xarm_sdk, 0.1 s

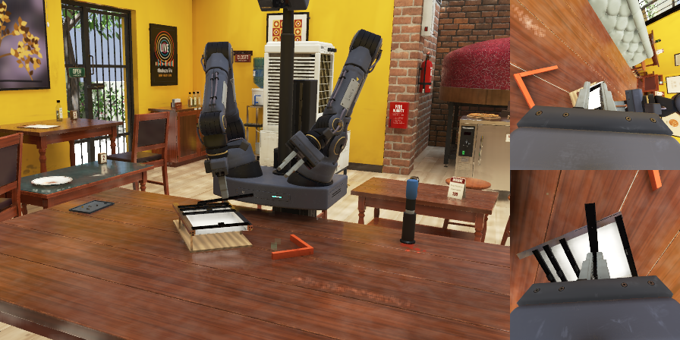R 433 -8 150, -12 13 -98, 88 47 -5, 7. L 408 183 240, 76 -35 -54, 19 -68 71, 18. Base. Camera 1742 725 535, -88 -42 -20, -44 90 2
right.set_servo_cartesian([433.0, -7.6, 149.8, -177.2, -9.6, 117.7])
right.set_gripper_position(51)
left.set_servo_cartesian([408.4, 182.6, 240.1, 127.6, -27.0, 45.9])
left.set_gripper_position(138)
base.move(0.0, 0.0, 0.0)

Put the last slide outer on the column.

right.set_servo_cartesian([435.1, -24.9, 143.5, -179.1, -5.0, 125.6])
right.set_gripper_position(0)
left.set_servo_cartesian([408.4, 182.5, 240.1, 127.7, -27.1, 45.9])
base.move(0.1, 0.1, 0.0)
